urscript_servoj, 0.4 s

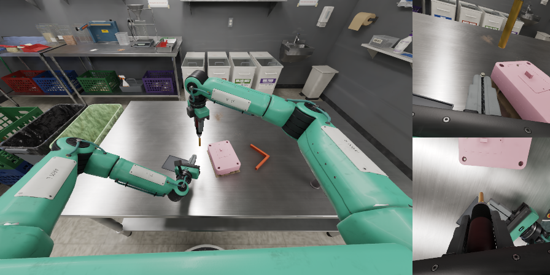R joints 83 12 -78 81 -99 99 130, 627 16 278, 0 0 -100, -89 -46 0, 30. L joints 72 26 -125 109 -29 -77 -54, 585 47 102, 94 -28 -19, -27 -96 8, 2. Torso joints 676. Base. Camera 138 -2 709, 70 -2 -72, -3 -100 0
servoj([1.4465, 0.2135, -1.3585, 1.4155, -1.7233, 1.7273, 2.2670]) # right
rq_move(186) # right
servoj([1.2563, 0.4541, -2.1886, 1.9044, -0.5124, -1.3523, -0.9499]) # left
rq_move(251) # left
set_torso([0.676])
set_base([0.000, 0.000, 0.0000])

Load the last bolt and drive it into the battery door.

servoj([1.4347, 0.1813, -1.3664, 1.4352, -1.7287, 1.7216, 2.3172]) # right
rq_move(233) # right
servoj([1.2542, 0.4161, -2.1869, 1.8345, -0.5376, -1.3410, -0.9930]) # left
rq_move(255) # left
set_torso([0.675])
